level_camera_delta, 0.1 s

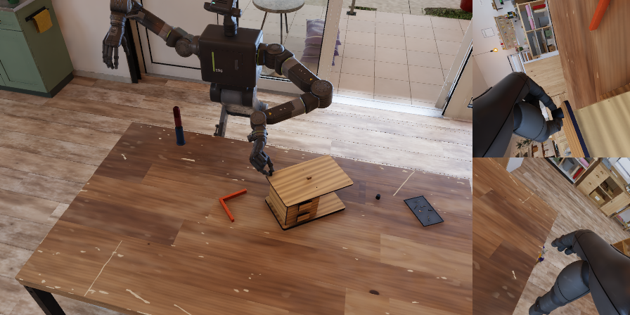R -502 819 1489, 0 100 0, -26 0 -97, 96, tips 15 -12 123, 21 106 124, 4 106 125, -13 107 122, -28 104 102. L 124 1114 1100, 61 50 -62, 71 -1 70, 5, tips 16 -32 124, 16 -59 126, 6 -44 67, -10 -42 59, -22 -41 53. Base. Camera 2065, -1 69 73, 100 1 0

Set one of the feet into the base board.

R500500500t500500500 L499506499500500500495t500494499i500505499m500500500r500501500l500500500 B500500500
